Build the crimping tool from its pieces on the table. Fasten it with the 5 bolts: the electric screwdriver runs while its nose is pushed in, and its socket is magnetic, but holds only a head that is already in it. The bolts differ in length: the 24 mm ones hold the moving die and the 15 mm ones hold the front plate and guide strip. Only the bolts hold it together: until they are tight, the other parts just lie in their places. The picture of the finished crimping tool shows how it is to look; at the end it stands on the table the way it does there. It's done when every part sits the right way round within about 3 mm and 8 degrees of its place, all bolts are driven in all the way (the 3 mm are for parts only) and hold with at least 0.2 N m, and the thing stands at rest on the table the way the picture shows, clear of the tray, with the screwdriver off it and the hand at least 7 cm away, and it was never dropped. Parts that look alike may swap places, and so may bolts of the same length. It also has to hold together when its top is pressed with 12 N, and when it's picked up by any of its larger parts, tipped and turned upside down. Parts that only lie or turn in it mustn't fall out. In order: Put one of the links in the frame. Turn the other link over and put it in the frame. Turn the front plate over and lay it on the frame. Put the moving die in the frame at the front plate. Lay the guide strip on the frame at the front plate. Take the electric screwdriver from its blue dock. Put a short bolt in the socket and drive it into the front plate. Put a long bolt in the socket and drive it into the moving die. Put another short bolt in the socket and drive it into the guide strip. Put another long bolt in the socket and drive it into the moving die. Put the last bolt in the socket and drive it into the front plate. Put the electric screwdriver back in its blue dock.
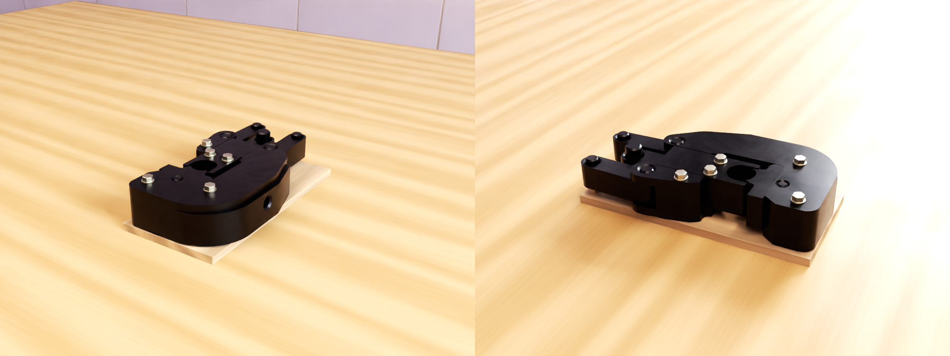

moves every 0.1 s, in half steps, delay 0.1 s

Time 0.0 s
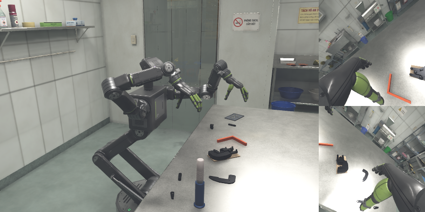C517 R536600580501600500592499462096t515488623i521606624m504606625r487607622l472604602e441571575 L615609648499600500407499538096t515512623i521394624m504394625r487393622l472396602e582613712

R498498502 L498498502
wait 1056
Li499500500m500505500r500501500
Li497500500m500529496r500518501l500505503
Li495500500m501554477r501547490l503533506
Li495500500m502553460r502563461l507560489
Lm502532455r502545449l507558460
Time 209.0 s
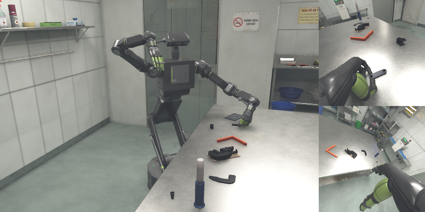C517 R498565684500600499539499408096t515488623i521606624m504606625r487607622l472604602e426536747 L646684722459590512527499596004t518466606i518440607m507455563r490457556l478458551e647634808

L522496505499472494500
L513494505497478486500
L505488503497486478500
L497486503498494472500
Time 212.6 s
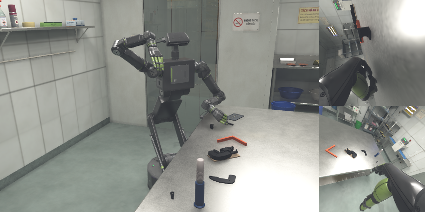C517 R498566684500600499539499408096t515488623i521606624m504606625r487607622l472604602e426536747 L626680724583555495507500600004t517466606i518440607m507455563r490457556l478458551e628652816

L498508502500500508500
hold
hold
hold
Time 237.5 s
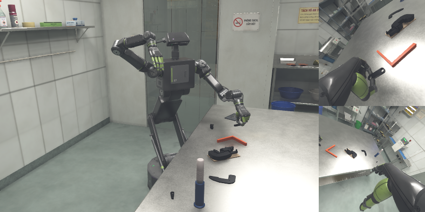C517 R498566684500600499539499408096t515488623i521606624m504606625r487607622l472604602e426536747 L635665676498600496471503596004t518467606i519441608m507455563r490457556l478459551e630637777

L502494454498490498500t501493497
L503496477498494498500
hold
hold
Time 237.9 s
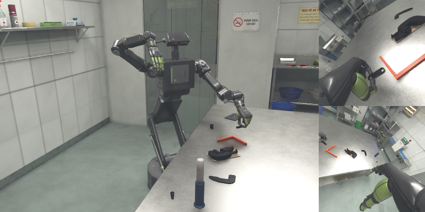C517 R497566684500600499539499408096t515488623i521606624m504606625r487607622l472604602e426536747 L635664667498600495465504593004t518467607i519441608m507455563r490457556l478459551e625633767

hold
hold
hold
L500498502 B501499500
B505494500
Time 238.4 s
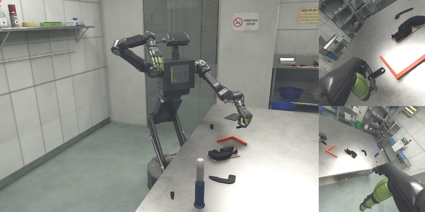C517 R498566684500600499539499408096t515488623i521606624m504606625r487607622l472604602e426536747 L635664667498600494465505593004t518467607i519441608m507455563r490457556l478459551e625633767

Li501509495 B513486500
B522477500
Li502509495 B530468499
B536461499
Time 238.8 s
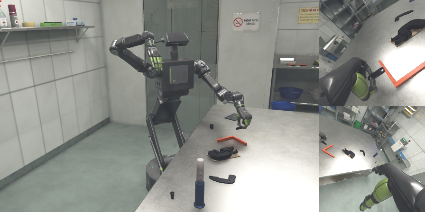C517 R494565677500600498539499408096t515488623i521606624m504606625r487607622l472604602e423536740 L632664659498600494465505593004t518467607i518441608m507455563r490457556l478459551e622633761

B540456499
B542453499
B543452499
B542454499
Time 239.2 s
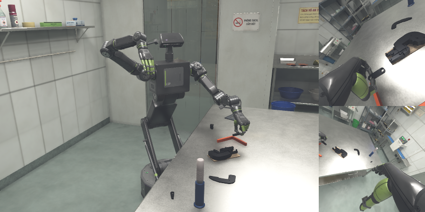C517 R481566648500600499539499408096t515488623i521606624m504606625r487607622l472604602e409536712 L618665630498600495465504594004t518467607i519441608m507455563r490457556l478459551e609633731

B538458499
B533463500
B527470500
B520479500
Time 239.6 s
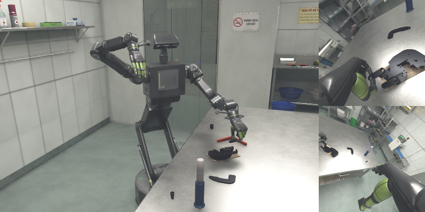C517 R471566628501600499539499408096t515488623i521606624m504606625r487607622l472604602e400536692 L609665610498600495465504594004t518467607i519441608m507455563r490457556l478459551e600633712

B511488499
hold
hold
hold
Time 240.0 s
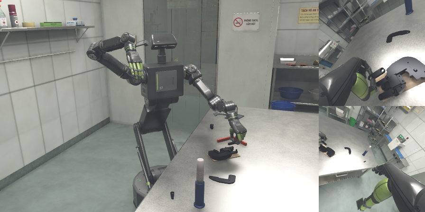C517 R470565625500600499539499408096t515488623i521606624m504606625r487607622l472604602e398536689 L607664607498600494465505594004t518467607i519441608m507455563r490457556l478459551e598633708

hold
hold
hold
hold
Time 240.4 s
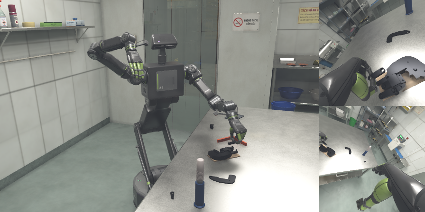C517 R469566624500600499538499408096t515488623i521606624m504606625r487607622l472604602e398536688 L607665606498600495465504594004t518467607i519441608m507455563r490457556l478459551e597633707

hold
hold
hold
hold
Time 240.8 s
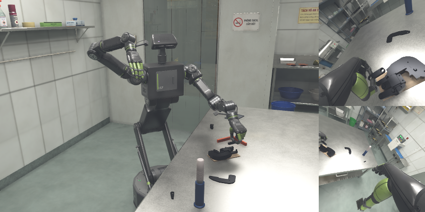C517 R470565625500600499538499408096t515488623i521606624m504606625r487607622l472604602e398536688 L607664607498600494465505594004t518467607i519441608m507455563r490457556l478459551e598633707

hold
L503504503
L506514507
L510526508
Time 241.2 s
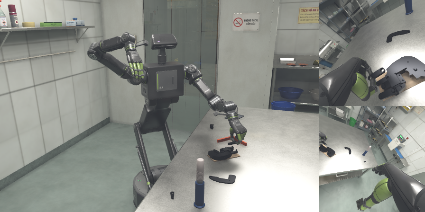C517 R469566625500600499538499408096t515488623i521606624m504606625r487607622l472604602e398536688 L607665607498600495465504594004t518467607i519441608m507455562r490457556l478459551e598633707

L512530508
L510524508500498500500
hold
hold
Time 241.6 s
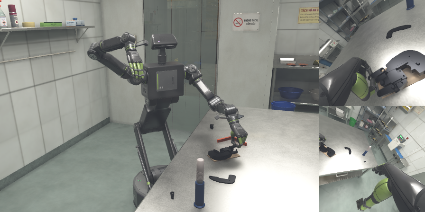C517 R470566625500600499538499408096t515488623i521606624m504606625r487607622l472604602e398536688 L609671608498600495465504593004t518467607i519441608m507455563r490457556l478459551e597635709

hold
L500498502
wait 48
Li501509494
hold
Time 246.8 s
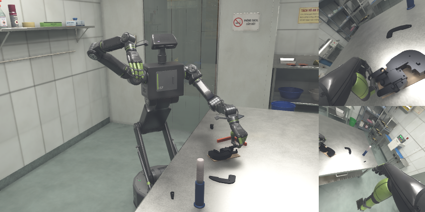C517 R470566625500600499538499408096t515488623i521606624m504606625r487607622l472604602e398536688 L609671608498600495465504593004t518467607i519441608m507455563r490457556l478459551e597635709

hold
hold
L500500502
L498504500502502500500i502509495
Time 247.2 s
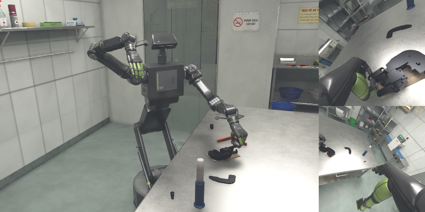C517 R470566625500600499538499408096t515488623i521606624m504606625r487607622l472604602e398536688 L609671608498600495465504593005t518467607i518441608m507455563r490457556l478459551e597635709

L496508501
L498506500502502500500
L500506502
hold
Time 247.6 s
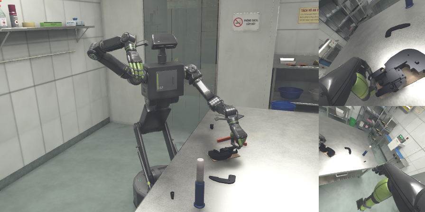C517 R469566625500600499538499408096t515488623i521606624m504606625r487607622l472604602e398536688 L609673608499600496466503594004t518467607i519441608m507455563r490457556l478459551e597635708

Lt500492497
hold
hold
hold
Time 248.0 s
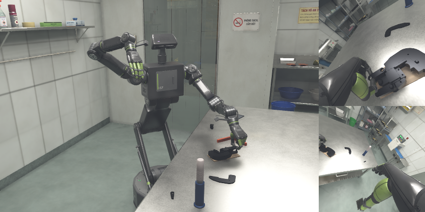C517 R470566625500600499538499408096t515488623i521606624m504606625r487607622l472604602e398536688 L609673608499600496466503594004t518467607i519441608m507455563r490457556l478459551e597635708

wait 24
Lt500492496
hold
hold
hold
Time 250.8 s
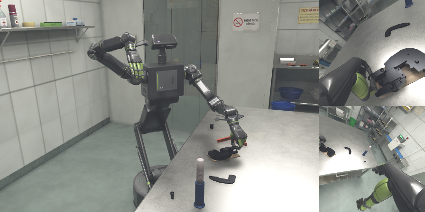C517 R470566625500600499538499408096t515488623i521606624m504606625r487607622l472604602e398536688 L609673608499600496466503594004t518467607i519441608m507455563r490457556l478459551e597635708

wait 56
Lt501492496
hold
hold
hold
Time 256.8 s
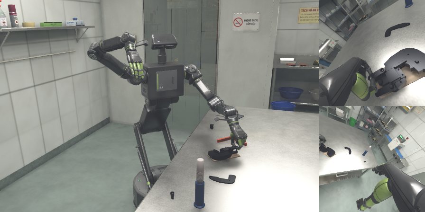C517 R470566625500600499538499408096t515488623i521606624m504606625r487607622l472604602e398536688 L609673608499600496466503594004t518467607i519441608m507455563r490457556l478459551e597635708

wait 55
L500498502
L500500502
L500502502
L500504502
L500504502502500498500
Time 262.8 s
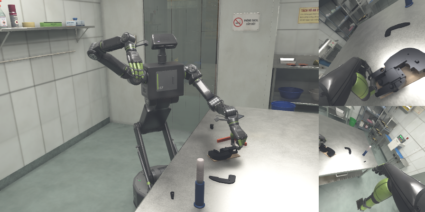C517 R470566625500600499538499408096t515488623i521606624m504606625r487607622l472604602e398536688 L609674608499600496466503594004t518467607i519441608m507455563r490457556l478459551e597635708

L498506502503500493500
L498506502504500489500
L498506502504500489500
L498504502503500493500
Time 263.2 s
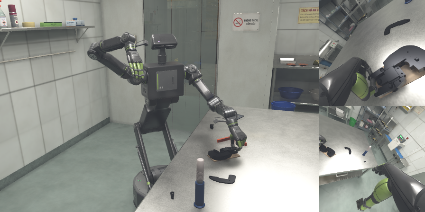C517 R470566625500600499538499408096t515488623i521606624m504606625r487607622l472604602e398536688 L609676608504600499466503594004t518467607i519441608m507455563r490457556l478459551e596635708

L498506502
L498508502
L499508504
L500498502
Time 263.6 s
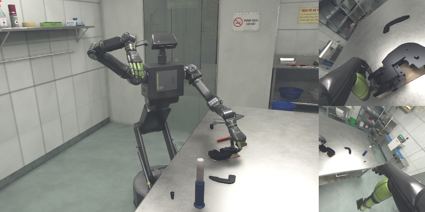C517 R470566625500600499538499408096t515488623i521606624m504606625r487607622l472604602e398536688 L609677608506600500466503594004t518467607i519441608m507455563r490457556l478459551e595635707

Lt500493497
L500498502
hold
hold
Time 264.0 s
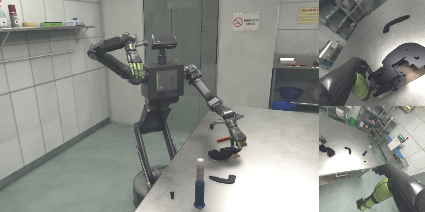C517 R470566625500600499538499408096t515488623i521606624m504606625r487607622l472604602e398536688 L609677608506600500466502594004t518467607i519441608m507455563r490457556l478459551e595635707

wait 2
Li501508496
L498498502t500497499i500504498
Lt500501500i500499500
Lt500503500i500497500
Lt500504501i500496500
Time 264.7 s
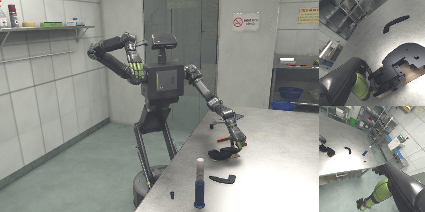C517 R470566625500600499538499408096t515488623i521606624m504606625r487607622l472604602e398536688 L609677608506600500466502594005t518468607i518440608m507455563r490457556l478459551e595635707

hold
Lt500502500i500498500m500500501r500500501
hold
hold
L501490504t500502500
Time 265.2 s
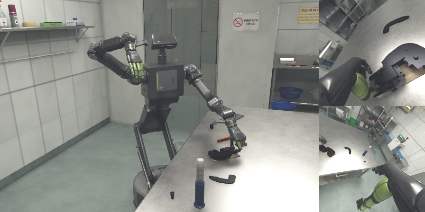C517 R469566625500600499538499408096t515488623i521606624m504606625r487607622l472604602e398536688 L609677608506600500466502594010t518470606i518436608m507455563r490457557l479459551e595635707

L501478504
L503466503t500501500m500501501r500501501l500501502
L501460504t500499500m500501505r500502504l500501504
L500468502m500502507r500501505l500501504
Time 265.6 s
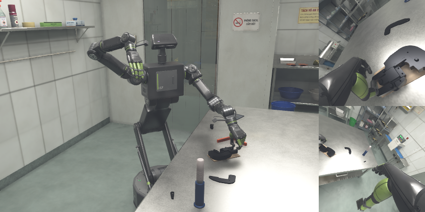C517 R470566625500600499538499408096t515488623i521606624m504606625r487607622l472604602e398536688 L609671608506600500466502594011t518472606i518436608m507456565r490458558l479459553e596634707

Lm500501507r500501505l500501505
Lm500500506r500501505l500501504
Lr500501504l500501504
hold
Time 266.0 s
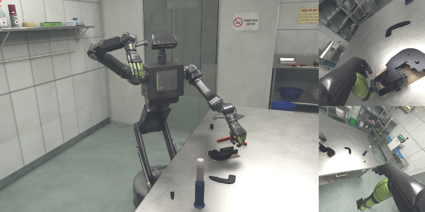C517 R469566625500600499538499408096t515488623i521606624m504606625r487607622l472604602e398536688 L609669608506600500466502594009t518471606i518436608m507457573r490459564l479461558e597633707

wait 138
L501496504t499505500i499494500
L505486511498496500500t498511501i498487499
L511476520495490503500t498511501
L518478537492482508500
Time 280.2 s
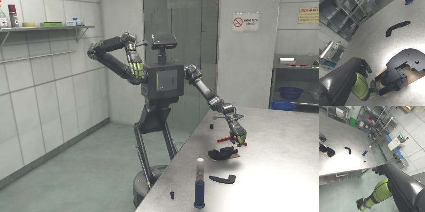C517 R469566625500600499538499408096t515488623i521606624m504606625r487607622l472604602e398536688 L609668609506600499465503594017t517475607i517431608m507456574r490459566l479461559e597634708

L526490554490476512500t500503499
L530498563489472513500t500501499
L531500567489470513500
L531504567489470513500
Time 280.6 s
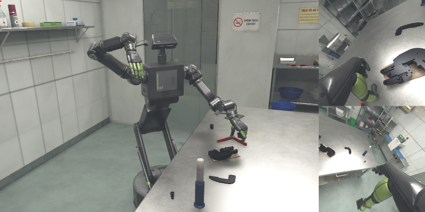C517 R470566625500600499538499408096t515488623i521606624m504606625r487607622l472604602e398536688 L614666618499600492450506586028t516482607i516423607m507456574r490459566l479461559e600639718

L531506565489470515500
L529506565489470515500
L529504565489468513500
L531504565489468513500
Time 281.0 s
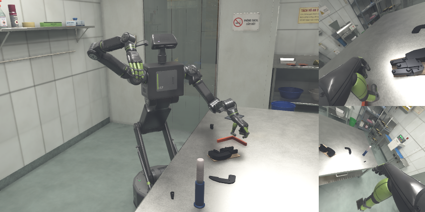C517 R470566625500600499538499408096t515488623i521606624m504606625r487607622l472604602e398536688 L621667634492598481428507570028t516482606i516423607m507456574r490459566l479461559e601647735

L530506563489470515500
L531506565489470513500
L529506565489470513500
L526506562489470513500e490512556
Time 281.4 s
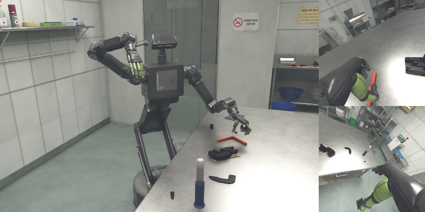C517 R470566625500600499538499408096t515488623i521606624m504606625r487607622l472604602e398536688 L627668647488594469414505550028t516482606i516423607m507456574r490459566l479461559e599652747

L525504556489474513500
L520502543492480510500
L513500530495486505500
L507500515498492502500
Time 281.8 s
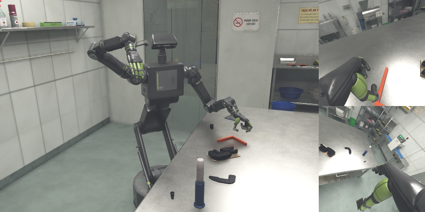C517 R470565625500600499538499408096t515488623i521606624m504606625r487607622l472604602e398536688 L632669658486591460406501534028t516482606i516423607m507456574r490459566l479461559e597653756

hold
L500498500
hold
hold
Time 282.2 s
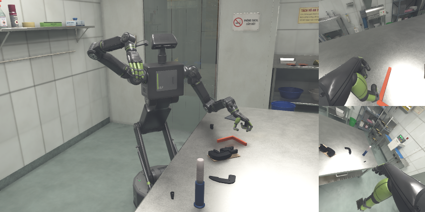C517 R470565625500600499538499408096t515488623i521606624m504606625r487607622l472604602e398536688 L632669659487591460405500532028t516482606i516423607m507456574r490459566l479461559e597653756

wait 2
B503497500
B509491500
B516484500
B522477500
